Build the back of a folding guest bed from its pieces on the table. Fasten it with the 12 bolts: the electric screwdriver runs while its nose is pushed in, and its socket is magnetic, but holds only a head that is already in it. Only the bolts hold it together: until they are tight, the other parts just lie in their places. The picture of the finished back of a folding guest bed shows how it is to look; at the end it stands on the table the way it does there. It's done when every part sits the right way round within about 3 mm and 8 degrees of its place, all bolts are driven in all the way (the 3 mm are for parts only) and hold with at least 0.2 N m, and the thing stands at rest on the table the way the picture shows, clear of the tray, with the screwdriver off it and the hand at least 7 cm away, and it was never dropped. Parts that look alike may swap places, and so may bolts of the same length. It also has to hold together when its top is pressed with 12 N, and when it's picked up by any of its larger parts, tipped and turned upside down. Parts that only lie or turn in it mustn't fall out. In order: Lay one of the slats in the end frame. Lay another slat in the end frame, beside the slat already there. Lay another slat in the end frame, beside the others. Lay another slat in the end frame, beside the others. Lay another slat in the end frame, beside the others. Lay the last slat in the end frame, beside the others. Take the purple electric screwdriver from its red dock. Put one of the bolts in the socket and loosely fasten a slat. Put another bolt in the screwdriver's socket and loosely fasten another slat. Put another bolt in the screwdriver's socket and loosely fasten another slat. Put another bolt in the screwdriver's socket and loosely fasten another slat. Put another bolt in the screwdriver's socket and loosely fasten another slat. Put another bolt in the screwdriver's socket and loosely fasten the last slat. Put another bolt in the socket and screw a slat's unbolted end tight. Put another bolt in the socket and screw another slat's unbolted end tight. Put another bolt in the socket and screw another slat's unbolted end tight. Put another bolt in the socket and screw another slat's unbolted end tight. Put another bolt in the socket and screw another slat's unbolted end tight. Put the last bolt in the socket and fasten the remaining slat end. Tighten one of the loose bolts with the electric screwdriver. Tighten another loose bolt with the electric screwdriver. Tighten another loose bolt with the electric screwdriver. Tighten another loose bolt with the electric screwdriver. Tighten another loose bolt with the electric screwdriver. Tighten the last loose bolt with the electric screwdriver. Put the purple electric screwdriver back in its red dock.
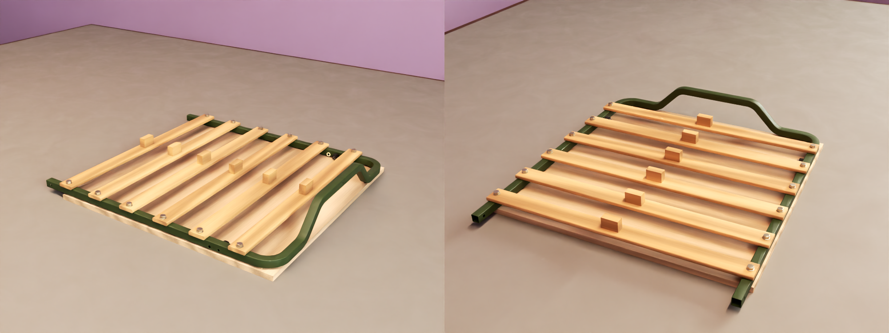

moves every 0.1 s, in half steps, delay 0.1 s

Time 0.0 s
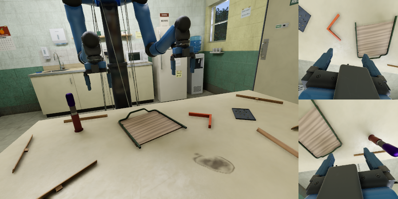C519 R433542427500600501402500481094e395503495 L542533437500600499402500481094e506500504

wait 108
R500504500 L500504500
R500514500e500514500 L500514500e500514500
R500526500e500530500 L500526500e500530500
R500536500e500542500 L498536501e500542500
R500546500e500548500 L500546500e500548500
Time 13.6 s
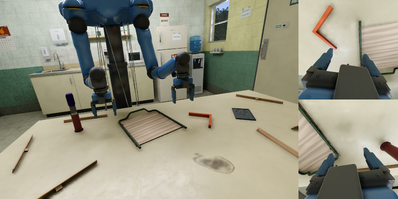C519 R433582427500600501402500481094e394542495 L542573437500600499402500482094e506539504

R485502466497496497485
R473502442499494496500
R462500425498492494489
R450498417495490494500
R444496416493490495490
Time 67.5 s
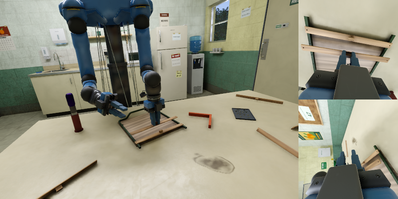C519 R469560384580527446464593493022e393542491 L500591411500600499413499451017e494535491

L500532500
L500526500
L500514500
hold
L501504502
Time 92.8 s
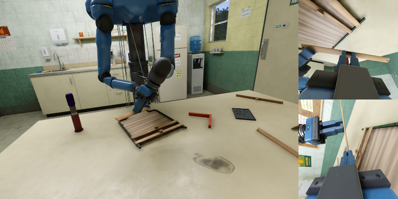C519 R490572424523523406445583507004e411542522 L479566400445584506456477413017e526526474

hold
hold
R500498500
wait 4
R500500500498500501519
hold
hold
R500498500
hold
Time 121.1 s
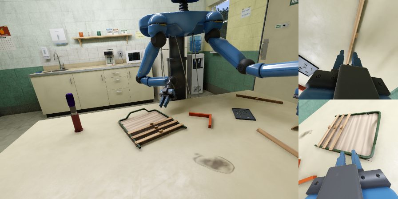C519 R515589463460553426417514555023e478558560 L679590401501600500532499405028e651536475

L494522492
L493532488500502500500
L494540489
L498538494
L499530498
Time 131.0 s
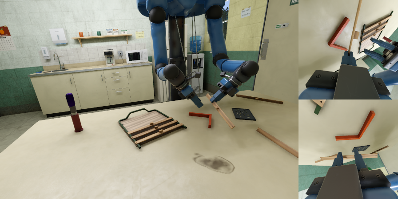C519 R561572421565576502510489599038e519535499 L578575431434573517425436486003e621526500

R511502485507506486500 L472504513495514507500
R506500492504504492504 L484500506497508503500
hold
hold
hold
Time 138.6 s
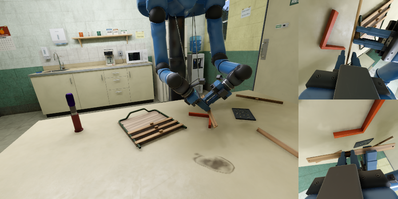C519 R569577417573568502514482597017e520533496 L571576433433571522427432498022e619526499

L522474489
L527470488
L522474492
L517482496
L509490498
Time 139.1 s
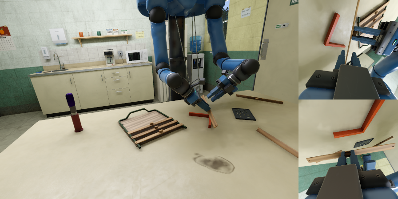C519 R569577417573568502514482597017e520533496 L577569431433571522427432498022e621525497

L502496499
hold
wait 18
R493500501501502502500
R477502503502506506500
R458502509505512512500
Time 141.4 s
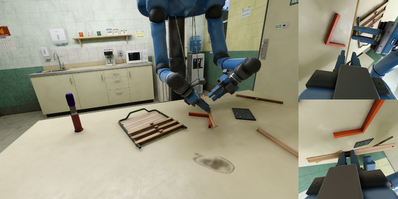C519 R569577417573569502514482597017e520533496 L578568431433571522427432498022e622525497

R440500516507518518500
R427498516509522521500
R420496516511522522500
R419496515512524524500
R419498515512524524500
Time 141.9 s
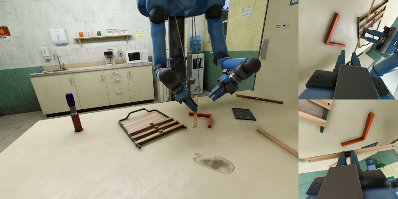C519 R552577420560580496534480592017e518536503 L578568431433571522427432498022e622525497

R416502515510524525500
R415508516510524525500
R415512516512524524500
R416514517512524524500
R416520517510524525500
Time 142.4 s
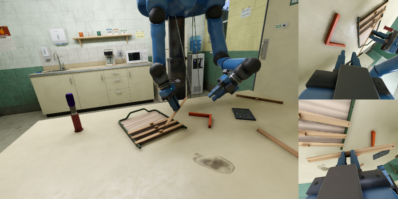C519 R529578424539592492558482579017e516536507 L578568431433571522427432498022e622525497

R416526517510524525500
R416528517510522525500
R414530519512522524500
R419532518511524522500
R426530514508522522500
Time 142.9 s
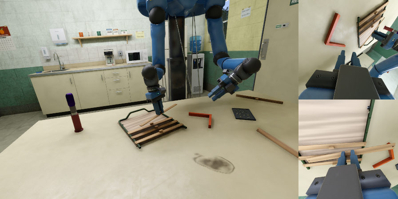C519 R505585428516599496577490562017e514537508 L578568431433571522427432498022e622525497

R439524514508516519500
R456514510506512513500
R475506505502508509500
R490502503501504504500
R500500503501500502500
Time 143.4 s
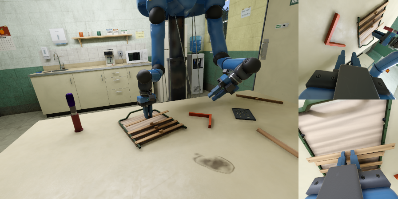C519 R491591431501600500587499550017e513536508 L578568431433571522427432498022e622525497

R501500502
hold
hold
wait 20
R500500500
R496512498500502500500
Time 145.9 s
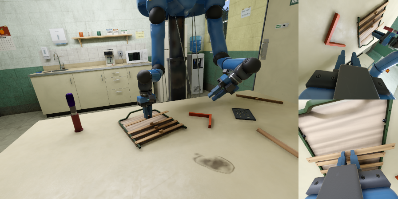C519 R491591431500600500587499550017e513536508 L578568431433571522427432498022e622525497

R490526498
R492530496
R496524498
R498512501
hold
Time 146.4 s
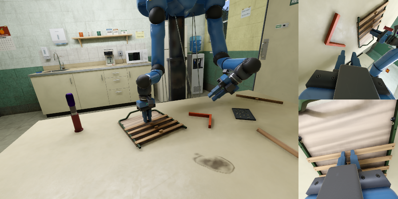C519 R489597431500600501587499549017e513536507 L578568431433571522427432498022e622525497

hold
R500502500
hold
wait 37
R500502500500500500515 L510502502499498498500
R500502500500500500511 L528504508499494496500
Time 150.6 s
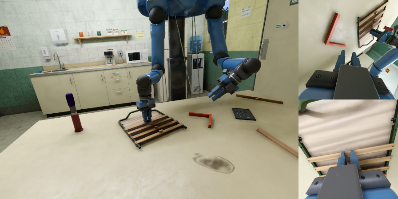C519 R489597431500600501587499549017e513536507 L578568431433571522427432498022e622525497

R500496500 L551510518496490493504
R500482500 L573514526495486488500
R500472500 L586518532493484485500
R498472501 L593520535494482484500
R500480503 L593520535496482483500
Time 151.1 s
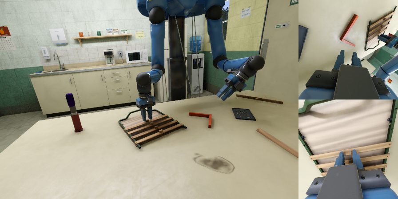C519 R489593431500600501587499549028e513536507 L596572437439578511421439491026e626531508

L596518532496482483500
L599518532496482483500
R499500498 L598518534498482481500
L593518535498482481500
L593516535499482483500
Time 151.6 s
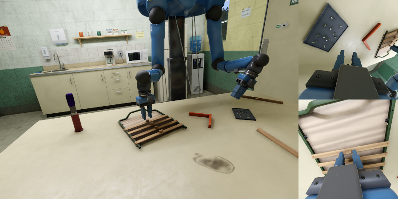C519 R489591431500600501587499549028e513536507 L623577447452588498415452478026e630535523

L595516536500482482500
L595516536502484480500
L595518536502484480504
L597518536502482480500
L599518538503482482500
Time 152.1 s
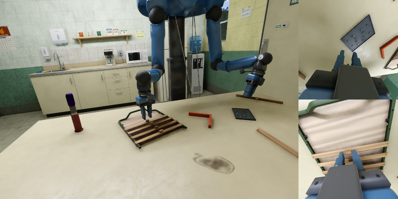C519 R489591431500600501587499549028e513536507 L649582458468594492413467464026e631537532

L600516537503482482500
L599514535505482481505
L597514536506482482500
L597514539507484484497
L598514541509484482500
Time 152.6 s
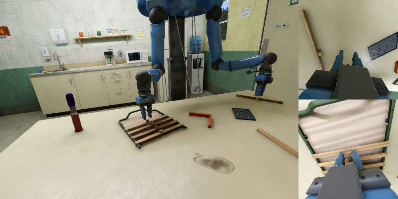C519 R489591431500600501587499549028e513536507 L675586469485598492417483448031e633537534

L594514539509484482500
L586514535507484484500
L573510528507486486500
L552508519505490491500
L533506512503494495500
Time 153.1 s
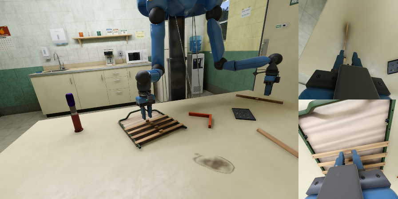C519 R489591431500600501587499549028e513536507 L698589479499600498424497435028e638536532

hold
L504500499502500499500
L500500500
hold
hold
hold
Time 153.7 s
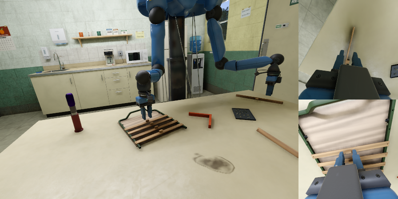C519 R489591431500600501587499549028e513536507 L701590480500600499425500434028e640536532

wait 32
L500502500
L500514497
L498528494500502500500
L497536497
L499540498
L500536500
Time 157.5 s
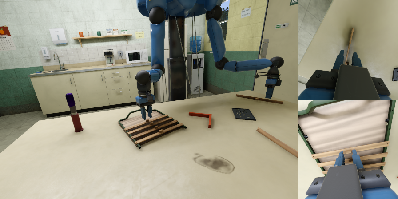C519 R489591431500600501587499549028e513536507 L700595479500600499424500435028e640536531

L500526500
L500512500
hold
L500500500499500498472
hold
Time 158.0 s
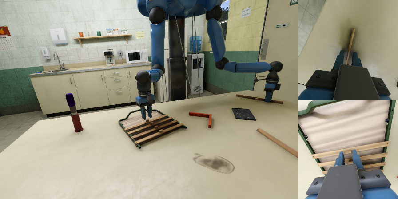C519 R489591431500600501587499549028e513536507 L700601479500600499424500435028e640536531

L498500501500500500500
L500498500
hold
hold
hold
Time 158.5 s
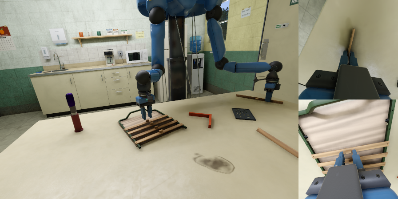C519 R489591431500600501587499549028e513536507 L700601479501600499424500435004e640536531

hold
hold
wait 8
R511496501499496498500 L500488500
R533492502499490496504 L499468498
R557486503496482493500 L479460487495502507500
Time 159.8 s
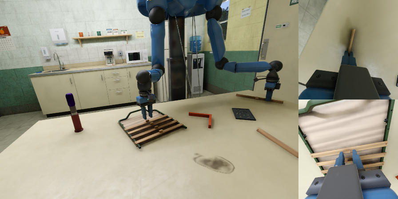C519 R491591431501600500586499551028e513536508 L700599479501600499424500435003e640536531

R576480505497474490500 L448464468487504516500
R588474506497470490500 L426472455482508522500
R593470509495468488500 L416480448480508527500
R596472509496466485500 L410484444480508529500
R596476506497466487500 L407484444480508529500
